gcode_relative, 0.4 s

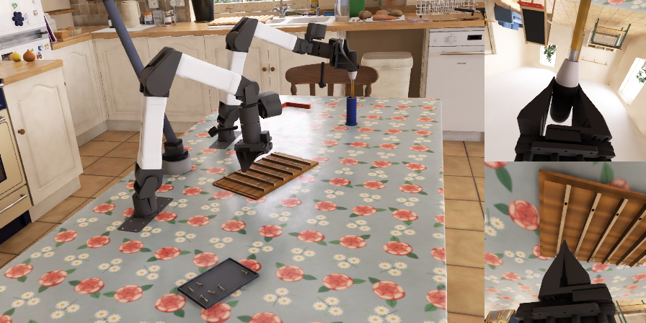R 272 -80 817, 9 0 -100, 1 100 0, 0. L 507 543 983, 97 -19 -16, 19 98 2, 36. Camera 767 -1321 1389, -34 86 -38, 94 34 -7

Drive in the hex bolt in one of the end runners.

T1 G91 G1 X2.4 Y7.7 Z-0.7 A-1.7 B-3.8 C15.6 S0.0
T2 G91 G1 X-3.0 Y-26.6 Z48.8 A0.3 B0.5 C-3.7 S33.6
